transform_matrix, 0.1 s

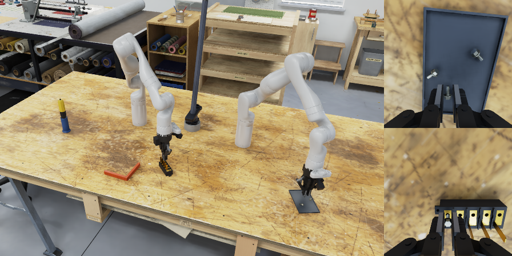R 409 -17 68, 0 0 -100, 70 72 0, 8. L 410 691 48, 0 0 -100, 46 -89 0, 11. Camera 1671 512 1078, -81 -25 -53, -31 95 3
right matrix: -0.716 0.698 0.001 0.409 0.698 0.716 0.001 -0.017 0.000 0.001 -1.000 0.068; gripper: 0.008
left matrix: 0.889 0.459 0.003 0.410 0.459 -0.889 0.002 0.691 0.004 0.000 -1.000 0.048; gripper: 0.011

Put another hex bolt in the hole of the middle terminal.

right matrix: -0.717 0.698 0.000 0.409 0.698 0.717 0.001 -0.017 0.000 0.001 -1.000 0.064; gripper: 0.000
left matrix: 0.888 0.459 0.003 0.409 0.459 -0.888 0.002 0.691 0.004 -0.001 -1.000 0.035
